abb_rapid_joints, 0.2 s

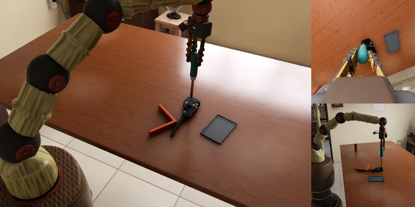R joints -7 38 8 54 1 79 6, 773 97 234, -1 2 -100, 0 -100 -2, 36. Torso joints 80. Base. Camera 56 -720 901, 41 64 -65, 84 -54 0
MoveAbsJ [-6.9,38.2,8.3,54.0,1.2,79.4,6.5], vmax, fine, tool0;
g_MoveTo 36.3;
Set_torso [80.1];
Set_base [0.0,0.0,0.0];

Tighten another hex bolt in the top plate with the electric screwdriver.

MoveAbsJ [-6.9,38.4,8.6,54.1,1.5,79.0,6.4], vmax, fine, tool0;
g_MoveTo 20.5;
